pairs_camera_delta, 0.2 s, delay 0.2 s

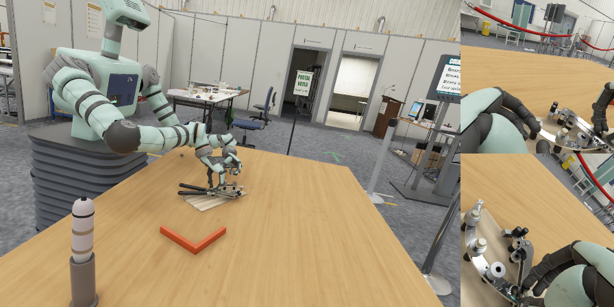R -59 119 945, -14 94 30, 82 28 -50, 9, tips 12 29 104, 20 50 105, 5 51 105. L -12 81 1049, -46 66 -60, -88 -25 40, 5, tips 15 -27 90, 15 -52 92, 5 -36 62. Base. Camera 449, 14 -94 -30

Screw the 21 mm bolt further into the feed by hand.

R: position x=+0 y=+0 z=-1 rotation rx=+5.0 ry=-33.2 rz=-10.6 grip=+3 thumb thumb_x=+1 thumb_y=-2 thumb_z=+1 index index_x=+0 index_y=+1 index_z=+0 middle middle_x=+0 middle_y=+1 middle_z=+0 | L: position x=+0 y=+0 z=+0 grip=-1 thumb thumb_x=+0 thumb_y=+0 thumb_z=+0 index index_x=+0 index_y=+0 index_z=+0 middle middle_x=+0 middle_y=+0 middle_z=+0 | base forward=+0 left=+0 turn_left=+0.0
